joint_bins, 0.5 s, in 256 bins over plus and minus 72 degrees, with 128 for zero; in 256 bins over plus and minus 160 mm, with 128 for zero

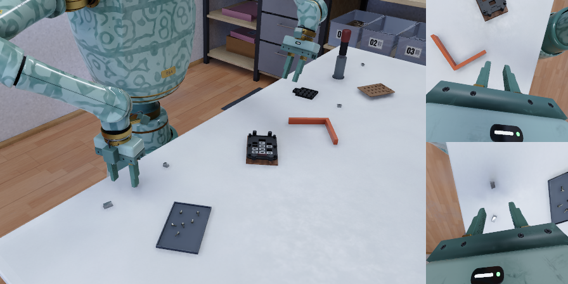R joints 90 70 -124 121 -134 68 -67, 335 -333 816, 0 0 -100, 95 30 0, 50. L joints 76 72 -90 109 -99 71 -81, 410 295 901, 0 -42 -91, -100 1 0, 28. Torso joints 339. Base. Camera 1016 -773 1446, -55 62 -55, 75 66 0

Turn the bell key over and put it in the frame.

125 132 127 126 128 124 128 117 128 128 128 128 128 128 128 65 128 128 128 128
